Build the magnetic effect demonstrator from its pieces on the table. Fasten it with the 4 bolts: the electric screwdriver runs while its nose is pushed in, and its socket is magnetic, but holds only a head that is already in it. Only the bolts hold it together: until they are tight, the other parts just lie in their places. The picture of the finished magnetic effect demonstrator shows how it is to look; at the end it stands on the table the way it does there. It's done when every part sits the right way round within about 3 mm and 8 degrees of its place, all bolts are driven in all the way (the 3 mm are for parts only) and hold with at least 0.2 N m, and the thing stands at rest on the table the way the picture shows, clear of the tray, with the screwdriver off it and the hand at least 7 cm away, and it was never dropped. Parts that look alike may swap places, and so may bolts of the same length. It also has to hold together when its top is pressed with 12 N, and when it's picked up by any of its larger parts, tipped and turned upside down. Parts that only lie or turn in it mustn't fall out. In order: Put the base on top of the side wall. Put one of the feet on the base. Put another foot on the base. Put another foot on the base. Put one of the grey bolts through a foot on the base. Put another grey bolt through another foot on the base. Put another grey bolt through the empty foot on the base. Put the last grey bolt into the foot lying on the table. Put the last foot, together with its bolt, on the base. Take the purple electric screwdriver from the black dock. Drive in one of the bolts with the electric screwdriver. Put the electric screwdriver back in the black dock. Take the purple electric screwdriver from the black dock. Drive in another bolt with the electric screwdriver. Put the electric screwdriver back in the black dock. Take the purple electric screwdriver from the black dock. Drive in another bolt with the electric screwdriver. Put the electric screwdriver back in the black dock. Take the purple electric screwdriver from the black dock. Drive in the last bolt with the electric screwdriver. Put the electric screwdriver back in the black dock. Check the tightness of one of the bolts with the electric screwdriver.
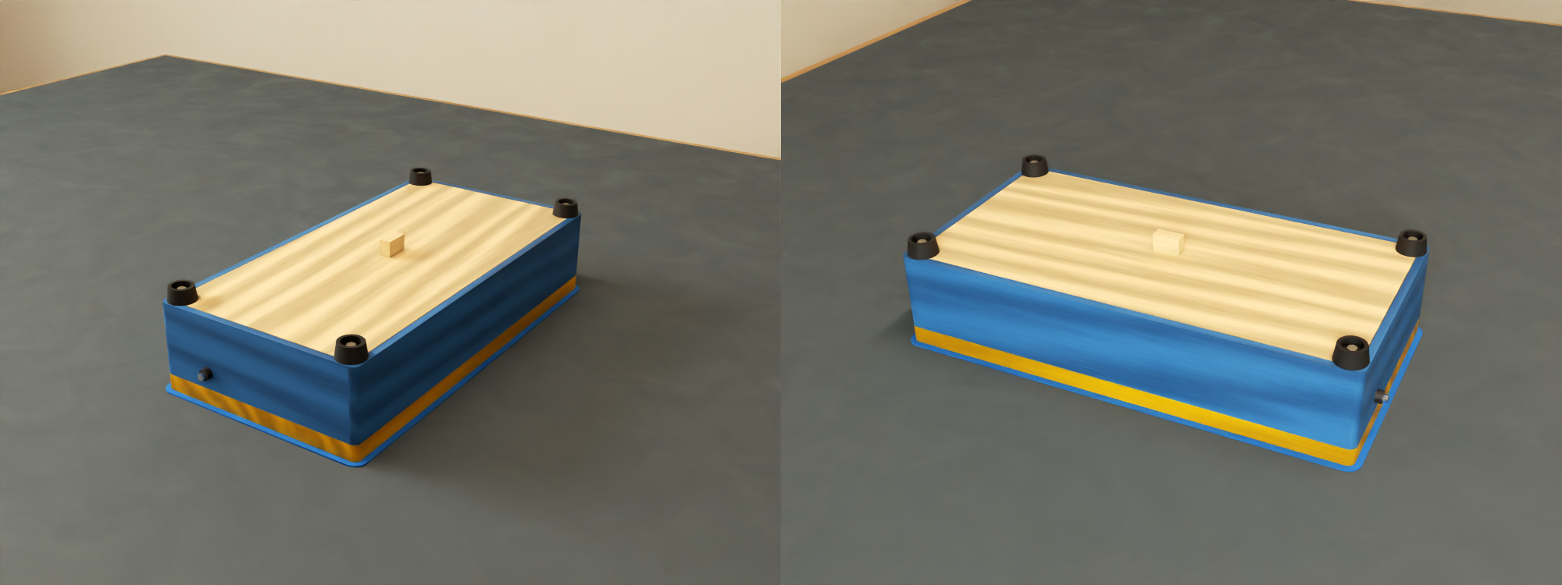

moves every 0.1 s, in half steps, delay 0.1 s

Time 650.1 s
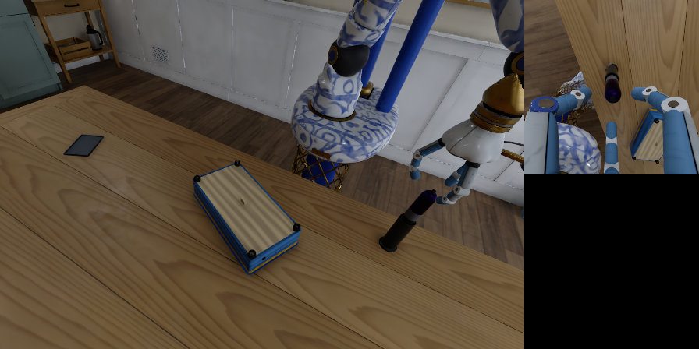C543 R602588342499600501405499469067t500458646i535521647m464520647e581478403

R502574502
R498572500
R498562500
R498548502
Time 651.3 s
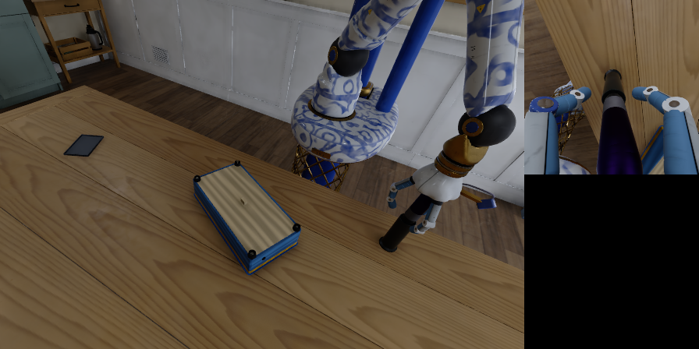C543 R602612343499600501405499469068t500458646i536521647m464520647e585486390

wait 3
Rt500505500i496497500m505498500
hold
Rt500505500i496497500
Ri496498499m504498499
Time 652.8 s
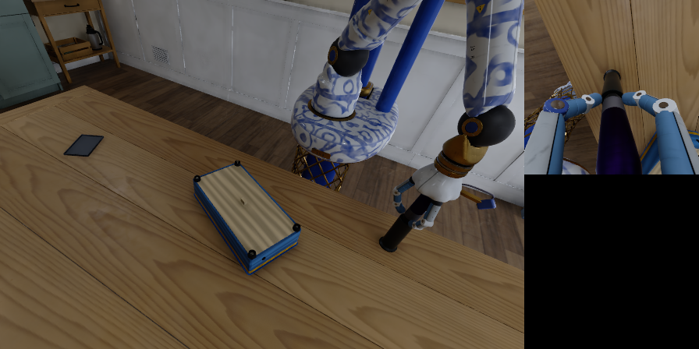C543 R602612343499600500405499469039t500472646i525514646m478513645e585486391

Rt500505499i492495498m507496498
Rt500509496i486492495m512493495
Rt500506498i491495497m508495497
Rt500505498i490494496m506496498
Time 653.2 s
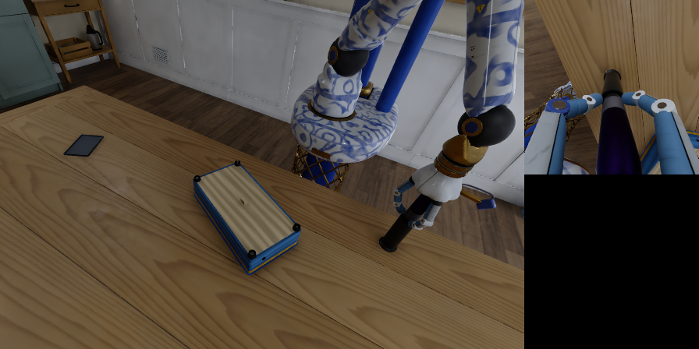C543 R602612343499600500405499469027t500478644i521512646m484509644e585486391

Ri490494496m505497498
hold
hold
hold
hold
hold
hold
Rm506498498
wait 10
Rt500503499
hold
hold
hold
hold
hold
hold
Rm506498497
Rt500504499i488493495m507497497
R502502502t500511495i480488489m515492491
R502498502t500516492i474485484m521489486
R502490502t500516492
R502478502i474485483
R502454502
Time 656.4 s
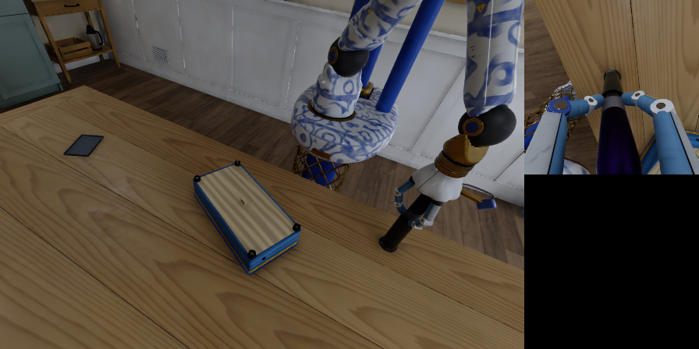C543 R602611343499600501405499469025t500479644i521512646m485508643e585485392

R502430500
R502412500
R498406500
R498416500i475485484
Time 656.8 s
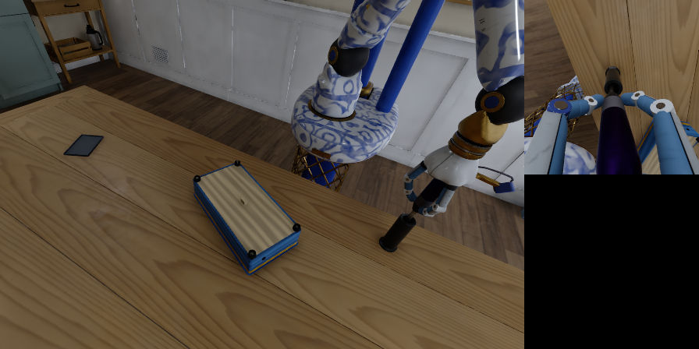C543 R603595343499600500405499469025t500479644i520512645m485508643e581478402

R498430500
R490452503
R477470506
R454486513
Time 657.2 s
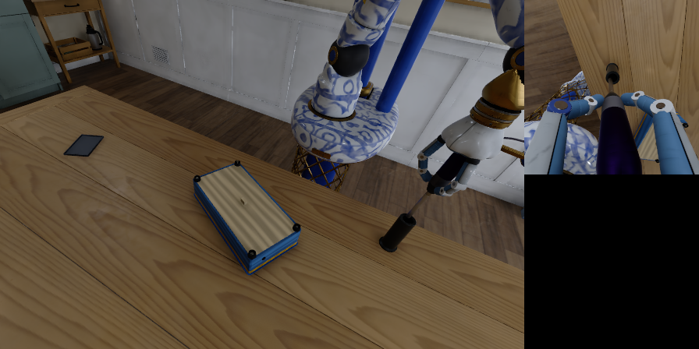C543 R601582343499600501405499469025t500479644i520512645m485508643e579475408

R431494523
R411500529
R400500532
R398500534
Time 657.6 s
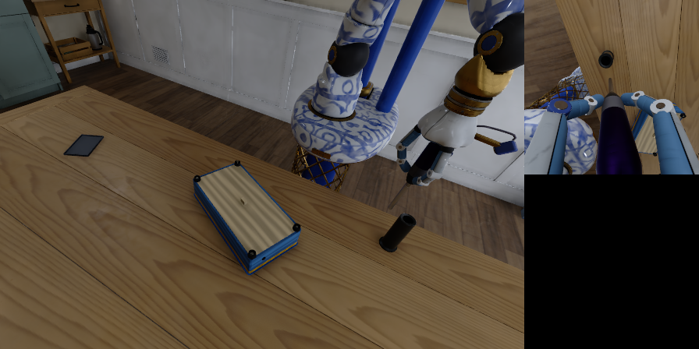C543 R585582348499600501405500469025t500479644i520512645m485508643e573472415

R400500532m521491486
R400500532
R400498532i475484484m521491487
R400498534
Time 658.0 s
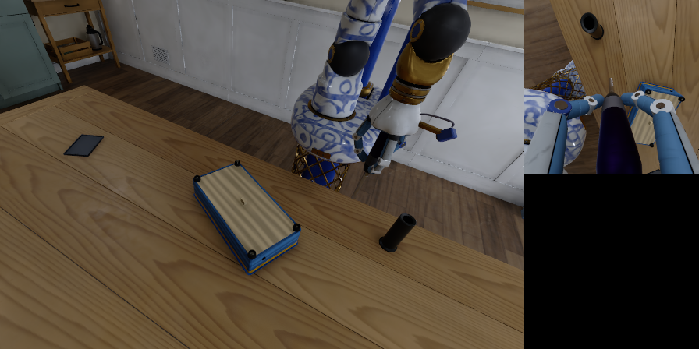C543 R564582356500600501405500469025t500479644i521512645m486508643e568471421

R398500536
R400500536
R400502536i473486483
R401502540
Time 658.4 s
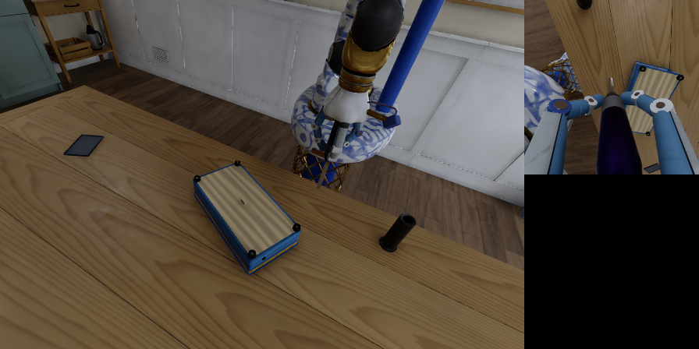C543 R543582363500600501405500469025t500479644i521511645m486509643e565470424

R405500548
R408498557m519489487
R409498563
R411498563
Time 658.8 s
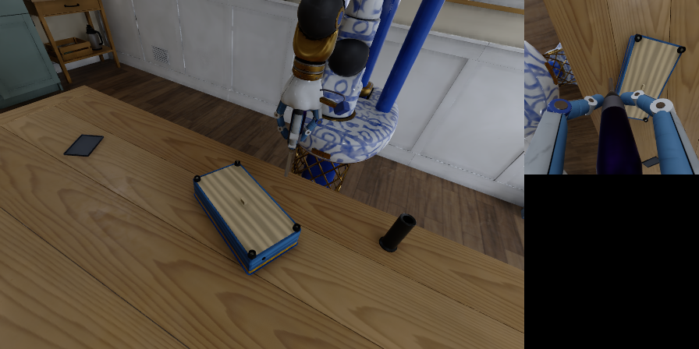C543 R523583375500600501405500469025t500479644i521511645m486508643e562470426

R413498565m520490487
R415498564
R417500564m520491487
R428504557
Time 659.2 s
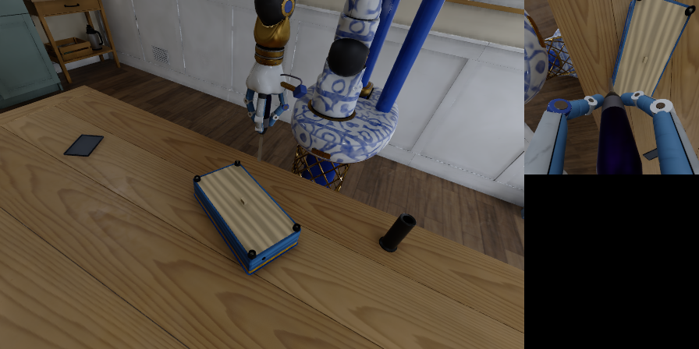C543 R505582389500600501405500469025t500479644i520512645m486508643e557471425

R443510546
R458514532
R474514519
R487508509
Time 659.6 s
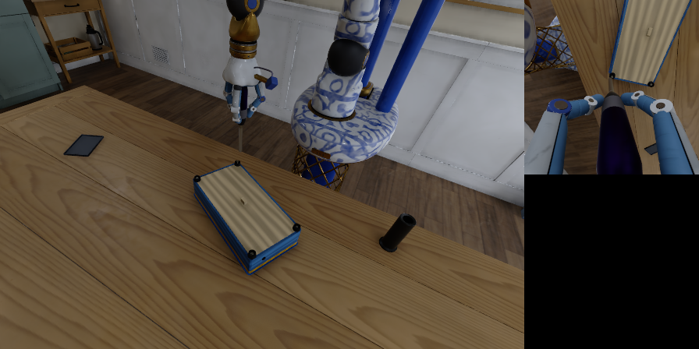C543 R494585398500600501405500469025t500479644i520512645m486508643e553472422

hold
hold
hold
R500498500
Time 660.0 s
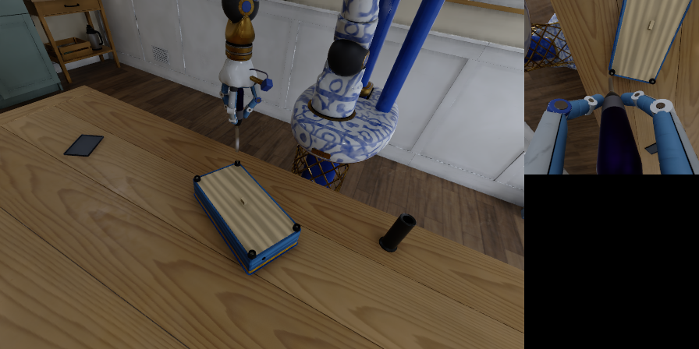C543 R493586398499600501405500469025t500479644i520512645m486508643e552472422

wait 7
Rm520492487
hold
Ri474485483
hold
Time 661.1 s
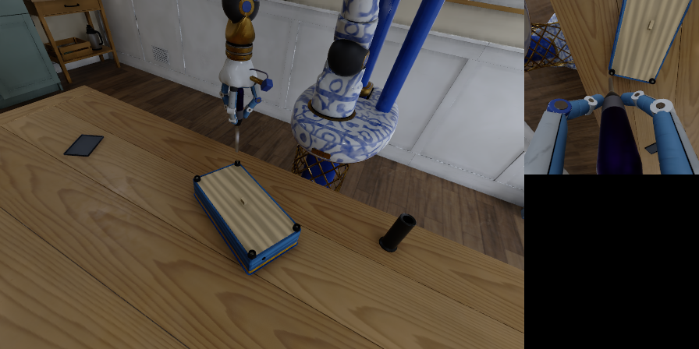C543 R493586398499600501405500469025t500479644i521511645m486508643e552472422

hold
Rt501516492
Rt501516492
Rt501516492m520491488
Rt501516492
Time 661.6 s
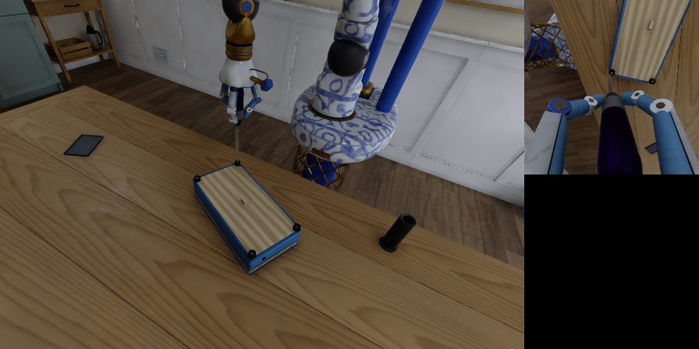C543 R493586398499600501405500469025t500479644i521511645m486509643e552472422

Rt501516492
Rt501516492
Rt501516492
Rt501516492
Rt501516492
Rt501516492
Rt501516492
R500500500498500500500t501516492
R506510505492500501500t501516492i473486483m519490488
R509520511485500505500t501516492
R511524513483500506500t501516492
R511522513485500505500t501516492
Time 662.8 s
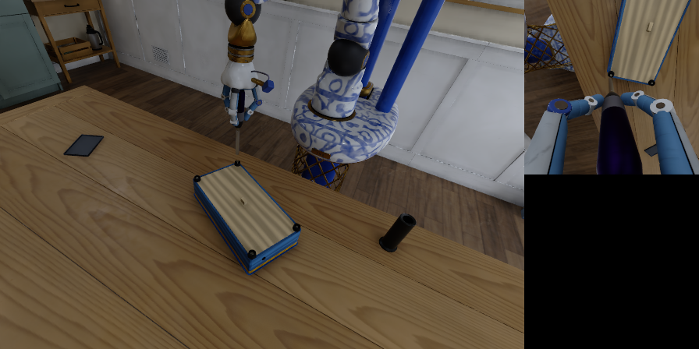C543 R494589399497600494405495469025t500479644i520512645m485508643e552472424

R505518507t501516492i474485483
R502512502496500502500t501516492
R500510500t501516492m520492488
R500506500t501516492i474484483
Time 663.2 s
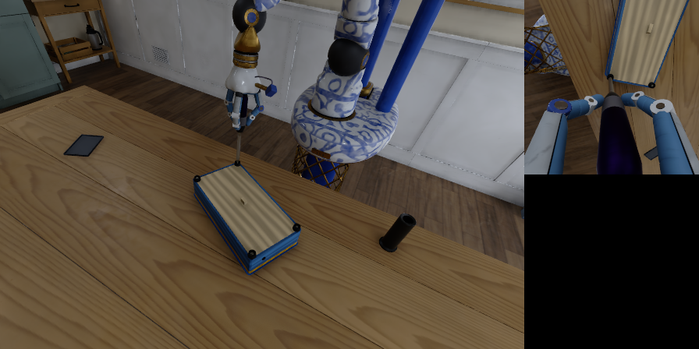C543 R495593400495599488405492469025t500479644i520512645m485508643e551472424

R498506498t501516492
R500506498t501516492
R500508500t501516492
R500508500t501516492
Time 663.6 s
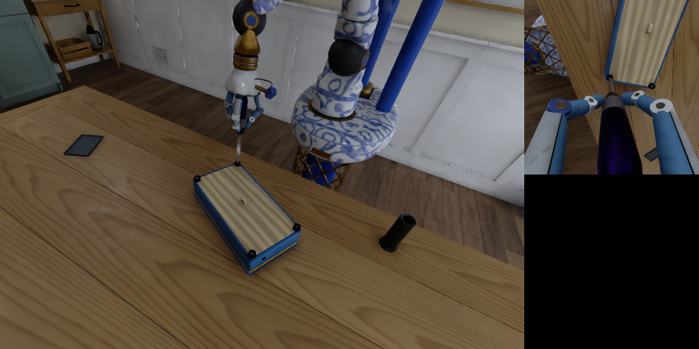C543 R495594400495599488405492469025t500479644i521511645m486508643e551472424

R500506500t501516492
Rt501516492
Rt501516492
R500502498t501516492
